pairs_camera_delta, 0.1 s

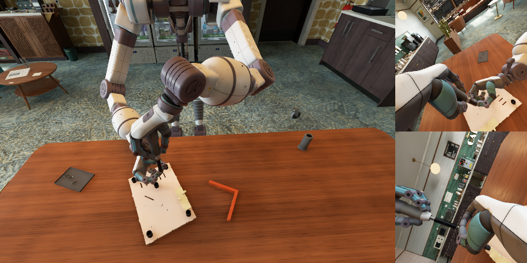R -130 156 650, 87 14 -48, -44 67 -60, 0, tips 25 50 134, 28 66 135, 9 56 79. L -131 61 560, 8 75 65, 95 -26 18, 18, tips 22 -38 152, 34 -80 154, 8 -74 155. Base. Camera 1487, -2 -73 -68

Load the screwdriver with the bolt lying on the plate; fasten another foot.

R: position x=+0 y=-1 z=+0 thumb thumb_x=+2 thumb_y=+9 thumb_z=-4 index index_x=+2 index_y=-9 index_z=-5 middle middle_x=+0 middle_y=+0 middle_z=+1 | L: position x=-1 y=+0 z=+0 grip=-15 thumb thumb_x=+5 thumb_y=-31 thumb_z=-12 index index_x=-4 index_y=+23 index_z=-9 middle middle_x=+0 middle_y=+8 middle_z=-3 | base forward=+0 left=+0 turn_left=+0.0
